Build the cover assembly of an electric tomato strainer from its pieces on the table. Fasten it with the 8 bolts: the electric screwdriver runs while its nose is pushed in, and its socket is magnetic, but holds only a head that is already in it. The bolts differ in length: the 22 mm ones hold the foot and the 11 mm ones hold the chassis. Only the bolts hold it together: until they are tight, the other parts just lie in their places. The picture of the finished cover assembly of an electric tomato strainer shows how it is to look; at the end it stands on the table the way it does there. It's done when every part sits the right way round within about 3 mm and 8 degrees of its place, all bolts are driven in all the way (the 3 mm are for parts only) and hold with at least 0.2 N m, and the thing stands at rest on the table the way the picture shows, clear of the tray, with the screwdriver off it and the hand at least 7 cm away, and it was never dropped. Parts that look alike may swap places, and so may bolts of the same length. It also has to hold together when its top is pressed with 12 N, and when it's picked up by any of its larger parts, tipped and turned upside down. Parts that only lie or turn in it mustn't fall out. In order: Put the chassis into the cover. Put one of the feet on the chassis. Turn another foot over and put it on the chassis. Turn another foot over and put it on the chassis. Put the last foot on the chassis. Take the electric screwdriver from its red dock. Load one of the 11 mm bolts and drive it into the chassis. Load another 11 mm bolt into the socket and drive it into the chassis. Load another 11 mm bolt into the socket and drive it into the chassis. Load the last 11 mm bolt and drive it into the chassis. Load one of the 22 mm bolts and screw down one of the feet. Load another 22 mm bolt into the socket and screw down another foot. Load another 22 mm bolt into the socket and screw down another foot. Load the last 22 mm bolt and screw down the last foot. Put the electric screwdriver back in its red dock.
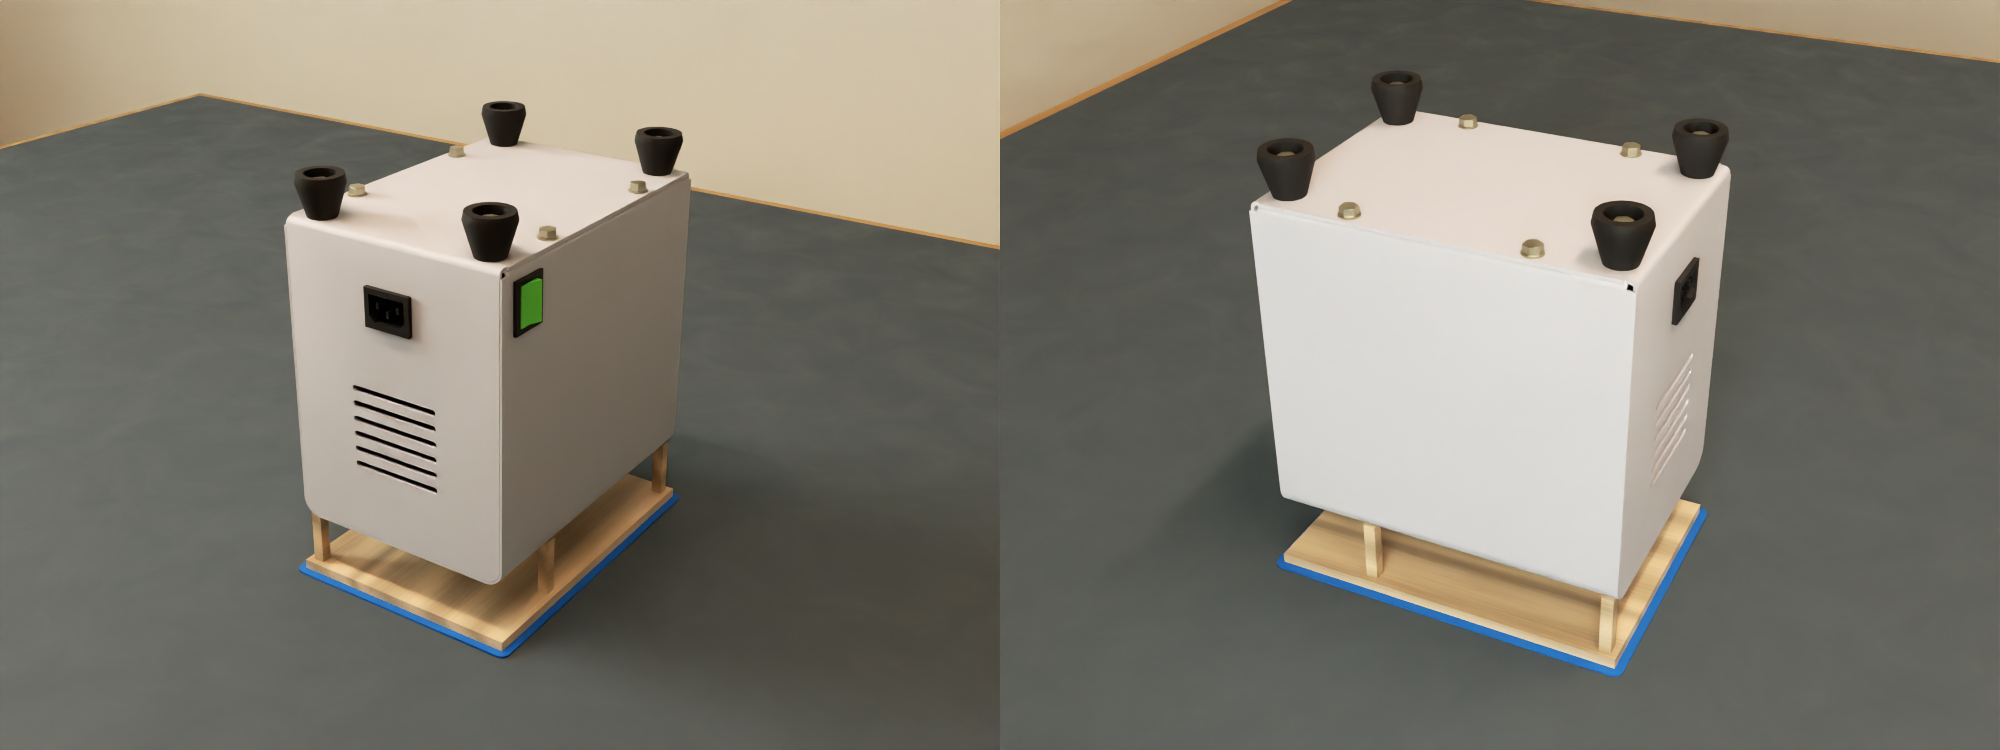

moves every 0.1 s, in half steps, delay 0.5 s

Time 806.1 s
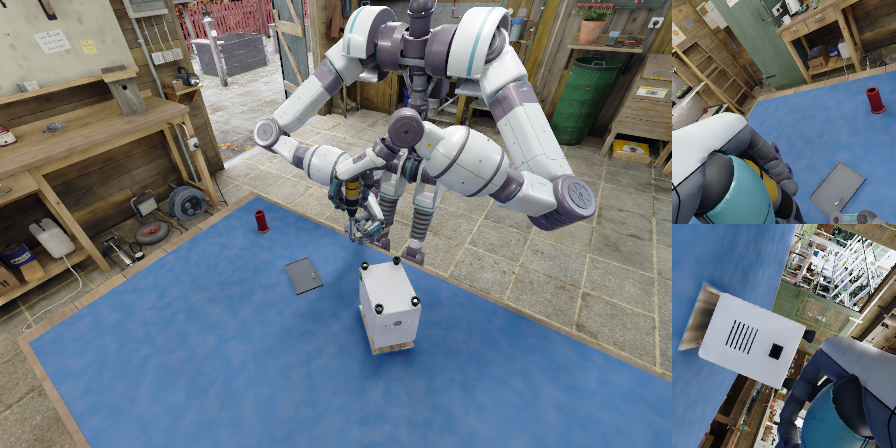C540 R504663426428520434567494426000t524550633i528567635m509555584e432628542 L505630428494600499600506506026t523467653i534423654m509418654e635625408

hold
hold
hold
Lt501473492
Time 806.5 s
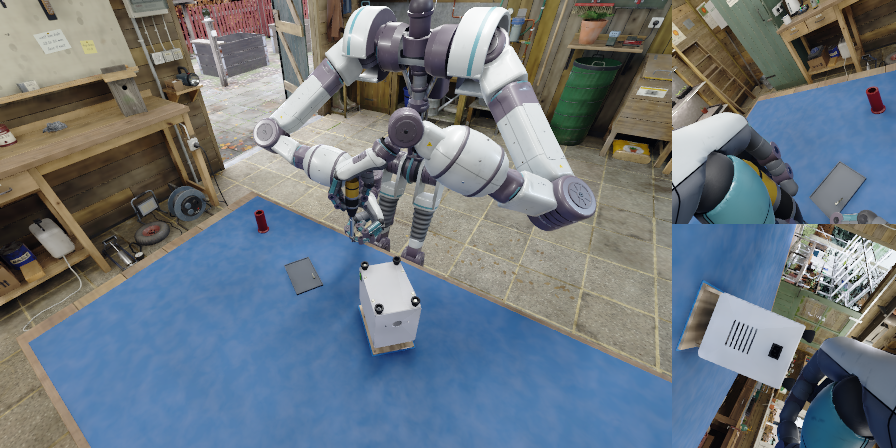C540 R504663426428520434567494426000t524550633i528567635m509555584e432628542 L505630428495600499600506506026t522467653i534424654m509418654e635625408

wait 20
Rt499502499
hold
hold
hold
hold
hold
hold
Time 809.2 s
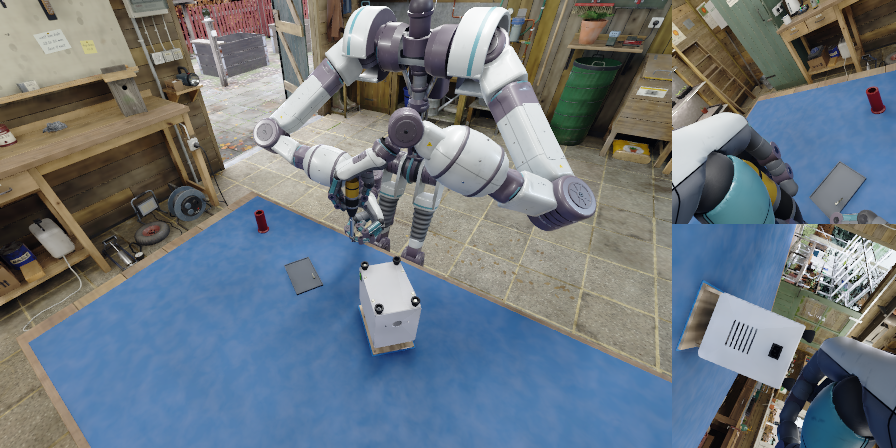C540 R504663426428520434567494426000t524550633i528567635m509555584e432628542 L505630428495600499600506506026t522467653i534424654m509418654e635625408

L504500499
hold
L503500503
L498500506
L495500503
L494500498
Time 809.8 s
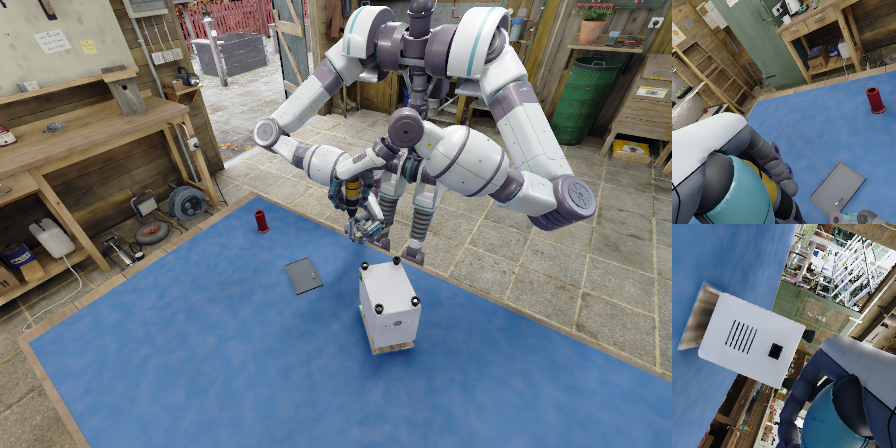C540 R504663426428520434567494426000t524550633i528567635m509555584e432628542 L505630428495600499600506506026t522467653i534424654m509418654e635625408

L497500495i498509497
L501500496t501473491
L504500499
L506500502500500500500t501472491m500518493
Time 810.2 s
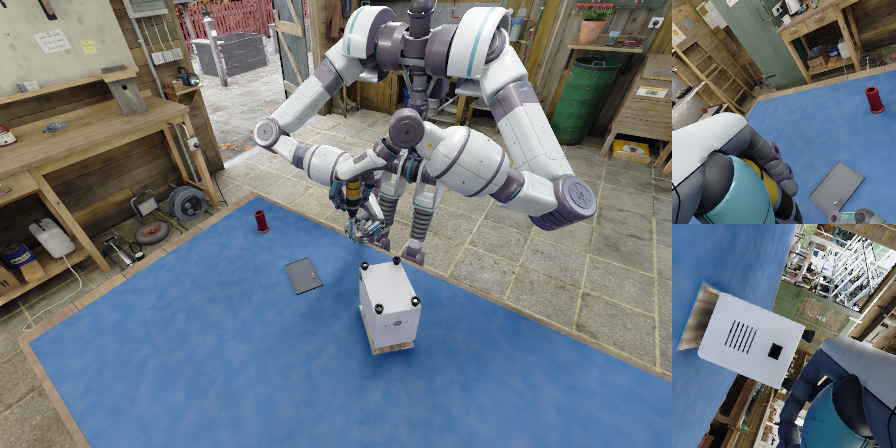C540 R504663426428520434567494426000t523549633i528567635m509555584e432628542 L505631429495600499600506506026t522467653i534424654m509418654e635625408

L503500503t502470490i498510496m500519492
L499500504i498511496
hold
Rt501502499 L498498499t502469489
